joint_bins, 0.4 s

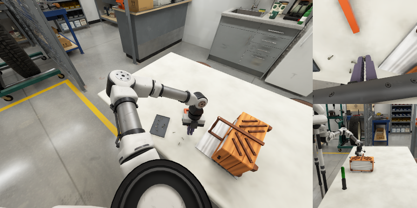R joints -32 97 112 114 77 71 -75, 592 -157 35, -26 0 -97, 0 -100 0, 6. Torso joints 639. Base. Head 5 49. Camera 247 7 667, 65 6 -76, 9 -100 0

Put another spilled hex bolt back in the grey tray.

107 135 124 129 119 123 105 14 128 128 128 128 128 128
